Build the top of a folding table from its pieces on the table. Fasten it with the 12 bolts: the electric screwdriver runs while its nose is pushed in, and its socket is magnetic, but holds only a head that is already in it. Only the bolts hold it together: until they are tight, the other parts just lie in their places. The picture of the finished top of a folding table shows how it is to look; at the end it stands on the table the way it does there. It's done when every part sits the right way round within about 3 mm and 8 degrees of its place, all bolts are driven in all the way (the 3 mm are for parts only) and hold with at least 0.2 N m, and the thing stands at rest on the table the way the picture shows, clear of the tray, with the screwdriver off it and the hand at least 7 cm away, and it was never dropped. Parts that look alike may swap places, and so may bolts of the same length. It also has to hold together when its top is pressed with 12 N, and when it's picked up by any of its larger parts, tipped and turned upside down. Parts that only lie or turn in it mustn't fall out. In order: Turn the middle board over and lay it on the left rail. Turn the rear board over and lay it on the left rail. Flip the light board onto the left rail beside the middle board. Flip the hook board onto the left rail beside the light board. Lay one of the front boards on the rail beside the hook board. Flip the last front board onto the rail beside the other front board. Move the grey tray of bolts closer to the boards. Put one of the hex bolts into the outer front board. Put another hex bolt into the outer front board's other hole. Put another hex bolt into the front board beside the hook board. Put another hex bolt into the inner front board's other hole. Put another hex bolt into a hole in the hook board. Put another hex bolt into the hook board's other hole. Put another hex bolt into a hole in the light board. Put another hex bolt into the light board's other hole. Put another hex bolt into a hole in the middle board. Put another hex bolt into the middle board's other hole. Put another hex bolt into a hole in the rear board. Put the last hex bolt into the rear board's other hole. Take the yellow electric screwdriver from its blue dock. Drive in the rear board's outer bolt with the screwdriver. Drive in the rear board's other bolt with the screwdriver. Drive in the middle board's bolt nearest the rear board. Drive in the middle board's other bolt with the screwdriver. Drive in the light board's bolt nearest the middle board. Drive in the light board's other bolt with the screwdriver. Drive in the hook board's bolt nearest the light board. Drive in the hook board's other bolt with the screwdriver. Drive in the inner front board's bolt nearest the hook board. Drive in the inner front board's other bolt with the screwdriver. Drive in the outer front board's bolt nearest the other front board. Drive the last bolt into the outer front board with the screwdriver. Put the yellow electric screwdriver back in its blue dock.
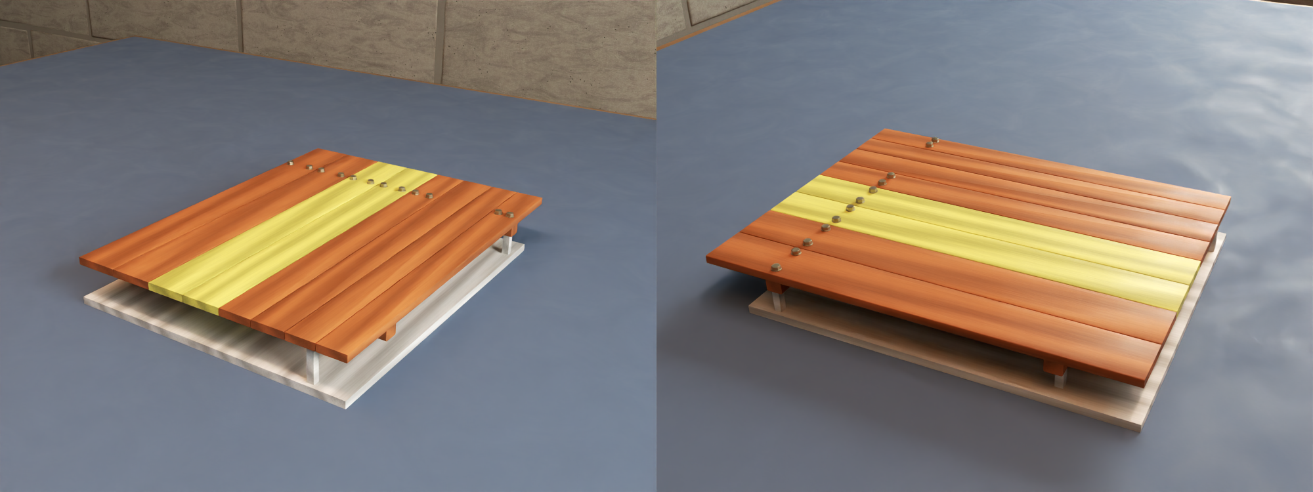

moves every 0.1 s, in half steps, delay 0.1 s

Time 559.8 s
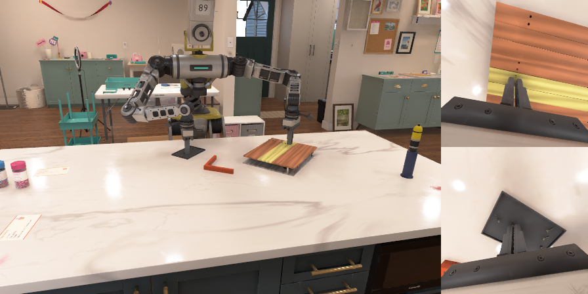C521 R463647607500600500479500598002e394603627 L588636619501600500445500417005e599567689

hold
hold
hold
hold
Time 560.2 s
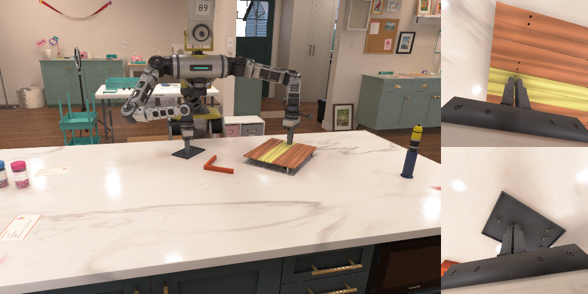C521 R463647607500600500479500598002e394603627 L588636619501600500445500417005e599567689

hold
R500496500
R500486500
R500470500 L500498500
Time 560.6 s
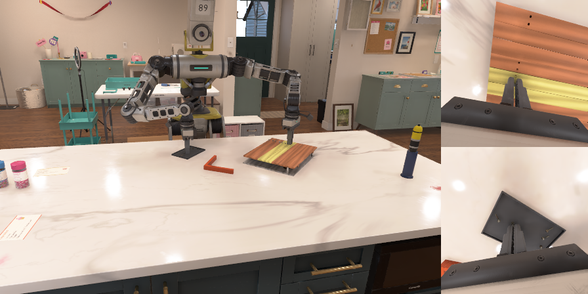C521 R463646607500600500479500598002e394603627 L588636619501600500445500417005e599567689

R500450497
R501436499500498500500 L500498500500500500515
R504434502501494499500e506472473 L500498500500500500510
R512442505505482493500e500462467
